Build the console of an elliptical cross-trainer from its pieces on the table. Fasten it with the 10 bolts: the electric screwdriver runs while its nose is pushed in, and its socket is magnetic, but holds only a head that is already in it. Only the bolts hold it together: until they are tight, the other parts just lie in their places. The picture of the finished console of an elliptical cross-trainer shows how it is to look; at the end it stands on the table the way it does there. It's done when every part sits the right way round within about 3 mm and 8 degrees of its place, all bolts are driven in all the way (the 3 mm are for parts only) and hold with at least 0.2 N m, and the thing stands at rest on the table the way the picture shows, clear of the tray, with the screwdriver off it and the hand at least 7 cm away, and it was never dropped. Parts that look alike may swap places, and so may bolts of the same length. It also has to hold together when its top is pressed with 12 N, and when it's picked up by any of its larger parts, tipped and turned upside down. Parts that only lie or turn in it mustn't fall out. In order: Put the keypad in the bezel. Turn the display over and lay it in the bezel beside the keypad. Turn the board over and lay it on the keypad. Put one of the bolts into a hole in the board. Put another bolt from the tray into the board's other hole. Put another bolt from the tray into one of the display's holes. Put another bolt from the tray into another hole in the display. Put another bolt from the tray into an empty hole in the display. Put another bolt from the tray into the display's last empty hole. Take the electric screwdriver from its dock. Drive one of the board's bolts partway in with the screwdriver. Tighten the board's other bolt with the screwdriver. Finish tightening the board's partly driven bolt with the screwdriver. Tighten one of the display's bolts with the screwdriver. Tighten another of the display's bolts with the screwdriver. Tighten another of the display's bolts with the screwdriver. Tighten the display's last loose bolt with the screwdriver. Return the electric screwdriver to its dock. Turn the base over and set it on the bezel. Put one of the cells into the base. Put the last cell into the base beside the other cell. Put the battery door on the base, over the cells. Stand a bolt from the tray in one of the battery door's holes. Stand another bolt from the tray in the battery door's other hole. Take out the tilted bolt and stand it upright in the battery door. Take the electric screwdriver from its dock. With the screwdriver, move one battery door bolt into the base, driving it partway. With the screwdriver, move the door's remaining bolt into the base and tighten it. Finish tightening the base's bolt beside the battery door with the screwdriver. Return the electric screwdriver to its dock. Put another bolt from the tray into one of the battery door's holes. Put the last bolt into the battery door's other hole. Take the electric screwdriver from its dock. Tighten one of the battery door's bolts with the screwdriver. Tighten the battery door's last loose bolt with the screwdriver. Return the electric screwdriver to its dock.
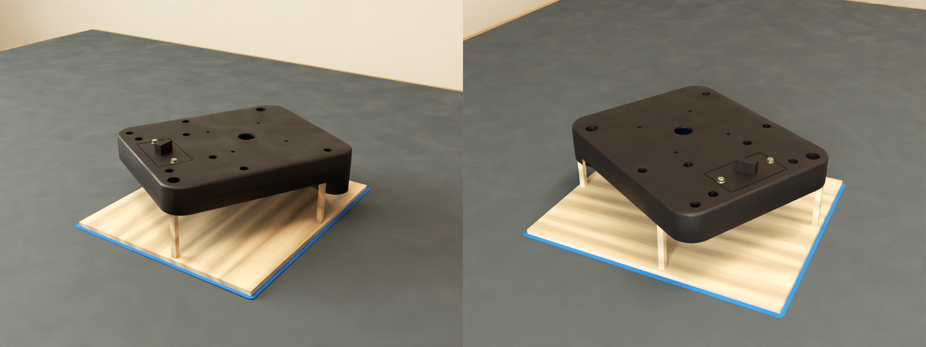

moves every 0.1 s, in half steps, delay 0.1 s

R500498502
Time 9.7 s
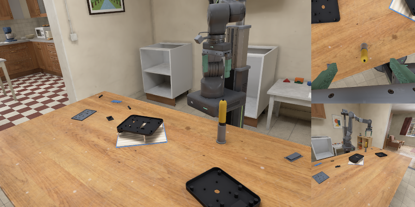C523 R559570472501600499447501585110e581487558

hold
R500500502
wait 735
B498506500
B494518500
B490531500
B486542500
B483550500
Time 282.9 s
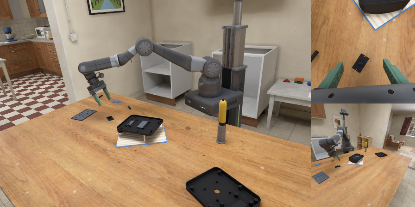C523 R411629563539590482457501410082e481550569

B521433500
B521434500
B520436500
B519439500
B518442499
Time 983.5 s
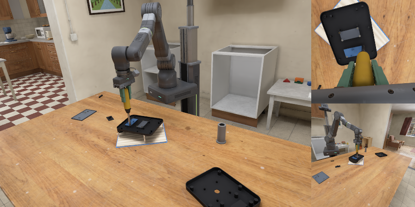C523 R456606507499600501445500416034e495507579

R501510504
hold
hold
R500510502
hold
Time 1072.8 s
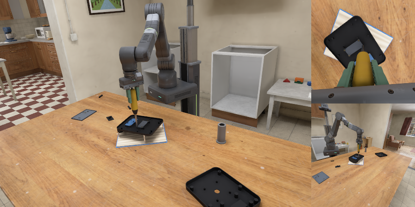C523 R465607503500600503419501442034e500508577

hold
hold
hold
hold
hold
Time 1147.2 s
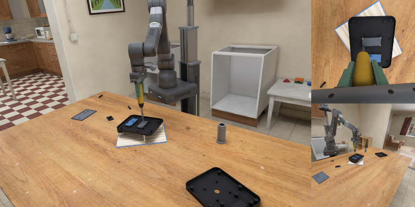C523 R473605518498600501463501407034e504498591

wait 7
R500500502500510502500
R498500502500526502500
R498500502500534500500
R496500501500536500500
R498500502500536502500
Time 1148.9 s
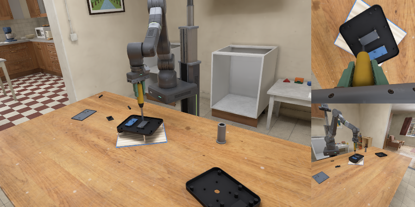C523 R472605518500600502422502437034e504499590

R498500502499524504500
hold
R498500502500502502500
hold
hold
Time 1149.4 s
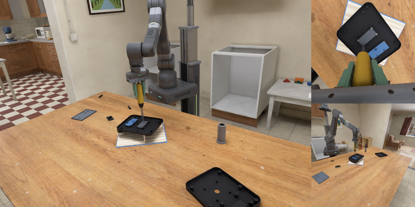C523 R472605518501600503412502453034e504499589

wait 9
R497498504
R499490504
R499478504
R501464504
R502458502500500502500
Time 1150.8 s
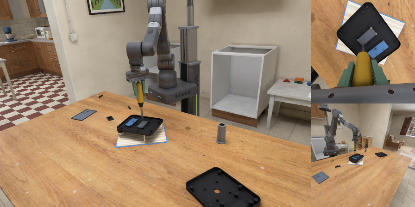C523 R472603518500600503412501452034e504498590

R503464496
R505476495
R505486493
R505492495
R504496499
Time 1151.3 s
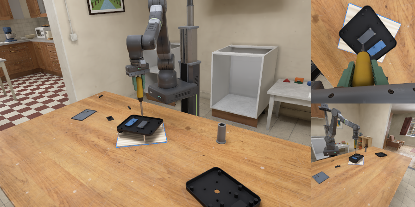C523 R473596517499600503412501452034e505497592

hold
hold
hold
hold
hold
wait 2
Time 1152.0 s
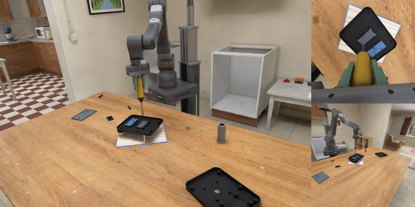C523 R473596516499600503412501452034e505497592

hold
hold
hold
hold
hold
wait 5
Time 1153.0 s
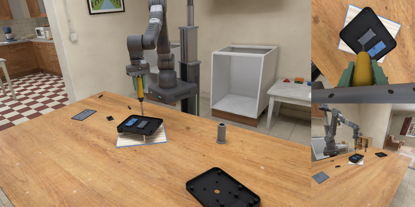C523 R473596516499600503412501452034e505497592

hold
hold
hold
hold
hold
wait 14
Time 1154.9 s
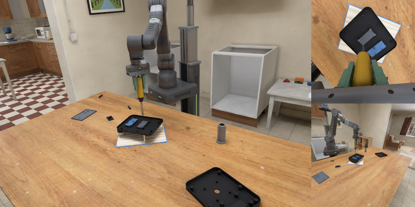C523 R473596516499600503412501452034e505497592

hold
hold
hold
hold
hold
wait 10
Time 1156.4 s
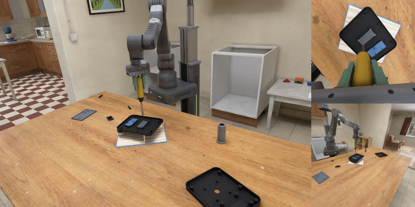C523 R473596516499600503412501452034e505497592

hold
hold
hold
hold
hold
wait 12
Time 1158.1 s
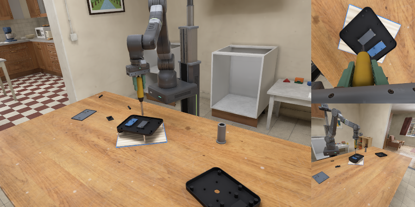C523 R473596516499600503412501452034e505497592

hold
hold
hold
hold
hold
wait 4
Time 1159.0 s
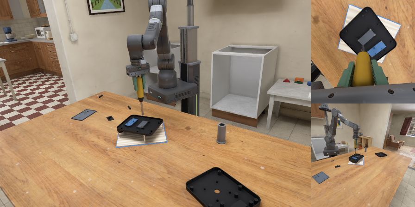C523 R473596516499600503412501452034e505497592

hold
hold
hold
hold
hold
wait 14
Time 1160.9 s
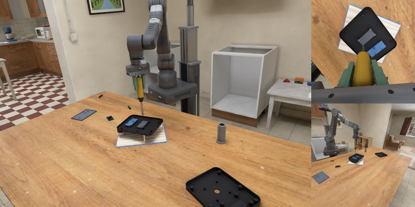C523 R473596516499600503412501452034e505497592

hold
hold
hold
hold
hold
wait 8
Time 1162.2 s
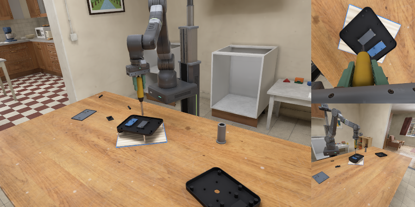C523 R473596516499600503412501452034e505497592

hold
hold
hold
hold
hold
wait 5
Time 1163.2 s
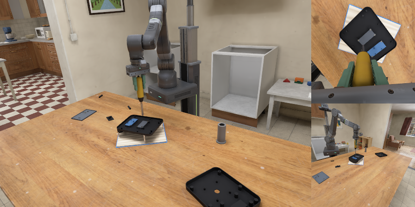C523 R473596516499600503412501452034e505497592

hold
hold
hold
hold
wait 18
R499500504
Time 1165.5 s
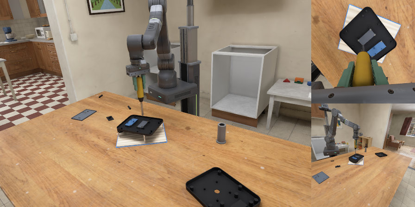C523 R473596516499600503412501452034e505497592

R496508512
R496516516
R498520512
R499520506
R499518504
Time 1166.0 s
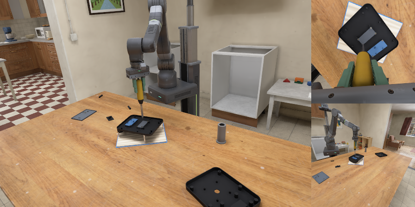C523 R473600518499600503412501452034e504497592

R500512502
hold
hold
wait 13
R502498502
hold
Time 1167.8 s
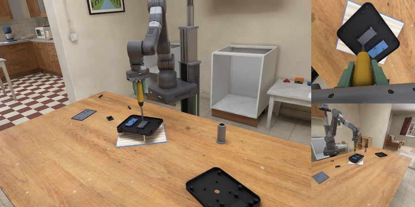C523 R473603518499600503412501452034e504498590

R500498502
hold
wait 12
R503496505
hold
hold
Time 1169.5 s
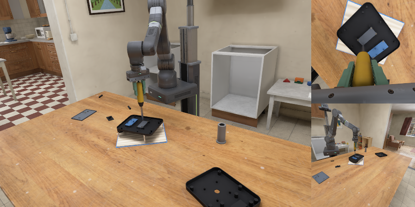C523 R473604518499600503412501452034e504498590

hold
hold
hold
hold
hold
hold
hold
hold
hold
hold
hold
hold
hold
R502496502
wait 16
R500496502
hold
R500496502
hold
hold
hold
hold
hold
hold
hold
hold
hold
hold
hold
hold
hold
R500498502
R502502502
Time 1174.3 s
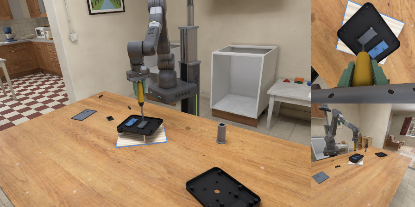C523 R473603518499600503412501452034e504498590

R502502502
hold
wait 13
R502498502
R502502502
hold
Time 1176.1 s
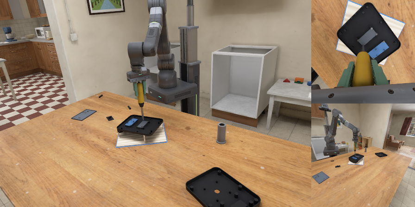C523 R473605518499600503412501452034e504498590

R501498504
hold
R502498502
hold
hold
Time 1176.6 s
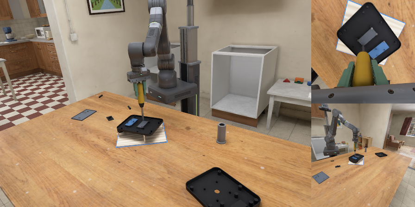C523 R473605518499600503412501452034e504498590

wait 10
R501500504
hold
R499500506
hold
R498500502
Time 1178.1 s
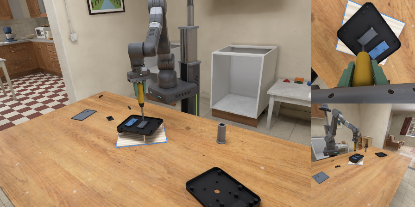C523 R473605518499600502412500452034e504498590

hold
R500500500
hold
R502500502
hold
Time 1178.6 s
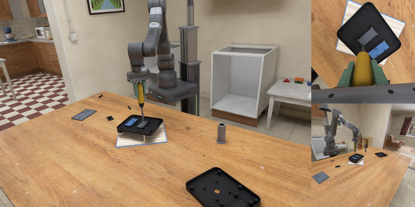C523 R473605518499600503412501452034e504499590

R502498502
hold
hold
R499498504
hold
hold
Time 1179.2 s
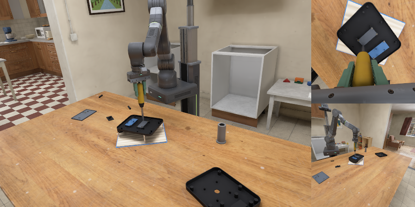C523 R473605518499600503412501452034e504498590

R500500502
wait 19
R499500504
R497500506
hold
hold
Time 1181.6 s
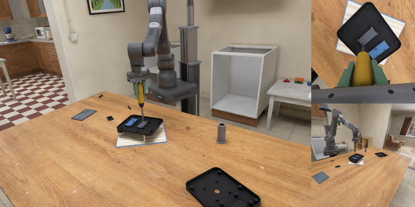C523 R473605519500600502412501452034e504498590

R502498502
hold
R500500500
hold
hold
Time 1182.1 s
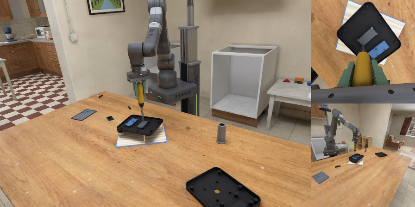C523 R473605518499600503412501452034e504498590

hold
R499500504
hold
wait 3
R502500502
hold
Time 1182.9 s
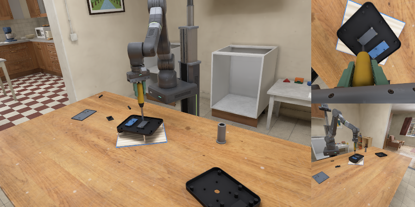C523 R473605518500600503412501452034e504498590

hold
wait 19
R500498500
R498496498
R498498500
R500498502
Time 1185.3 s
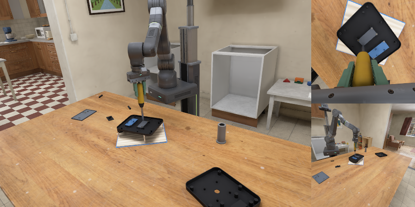C523 R473605518499600503412501452034e504499589

hold
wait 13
R500498502
R502500502
hold
hold
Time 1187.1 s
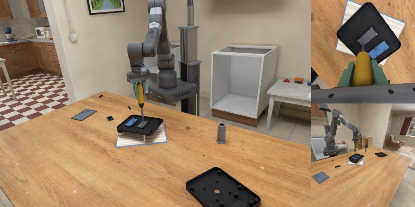C523 R473605518499600503412501452034e504499589

hold
hold
R500500502
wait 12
R501500504
R499500504
hold
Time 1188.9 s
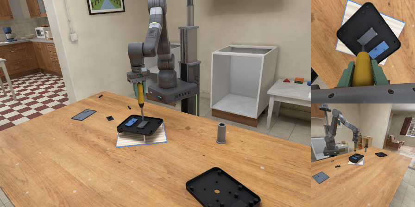C523 R473605518499600503412500452034e504499589

hold
hold
R502500502
hold
hold
R500500502
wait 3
